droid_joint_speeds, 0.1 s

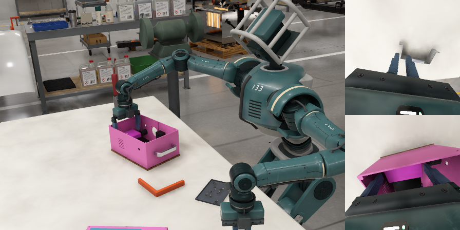R joints 105 41 -123 65 -70 73 80, 575 -345 88, 2 0 -100, -88 -47 -2, 110. L joints 65 92 -71 103 -90 84 -92, 355 501 80, 0 -1 -100, -98 22 0, 19. Torso joints 304. Base. Camera 703 1341 833, -19 -91 -38, -97 22 -5

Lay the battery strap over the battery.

[0.08, 0.02, 0.02, 0.06, 0.00, 0.07, 0.04, 0.00, 0.00, 0.00, 0.00, 0.00, 0.00, 0.00, 0.00, 0.83, 0.000, 0.000, 0.000, 0.00]
